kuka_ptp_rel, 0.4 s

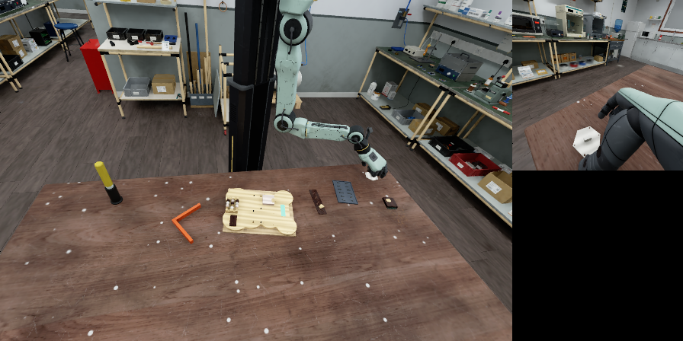R joints -26 -1 101 -1 -57 43, 545 271 815, 3 45 -89, 99 -12 -3, 59, tips 19 2 149, 19 108 150, 8 52 90, -14 48 80. Torso joints 686. Base. Camera 687 -853 1592, -47 56 -68, 71 70 9

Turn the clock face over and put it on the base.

PTP_REL {A1 -9.39, A2 3.76, A3 -1.12, A4 -19.01, A5 -14.36, A6 21.73}
GRIP(37.4)
SET_thumb({thumb_x 1.1, thumb_y 12.5, thumb_z -11.2})
SET_index({index_x 2.1, index_y -13.7, index_z -18.1})
